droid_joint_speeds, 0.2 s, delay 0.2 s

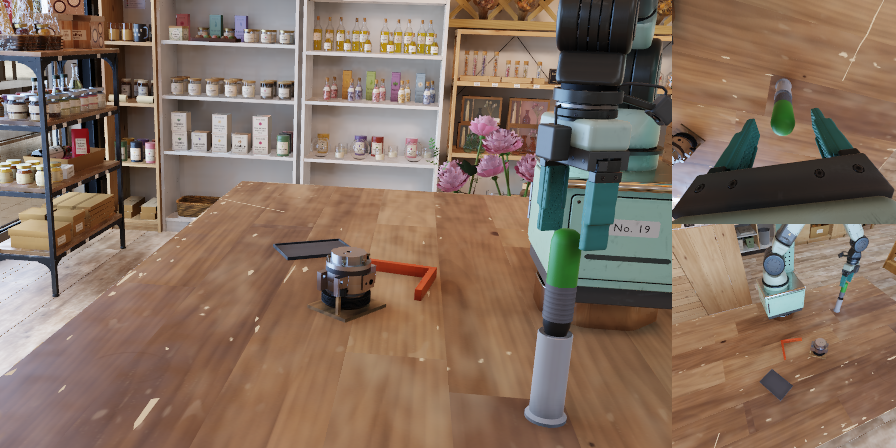R joints -70 28 2 114 -2 38 50, 136 382 231, 0 0 -100, -40 92 0, 70. Camera 312 1167 430, 10 -96 -26, -99 -11 3

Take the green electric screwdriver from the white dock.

[0.01, 0.16, -0.01, 0.06, -0.01, -0.22, 0.00, 0.45]
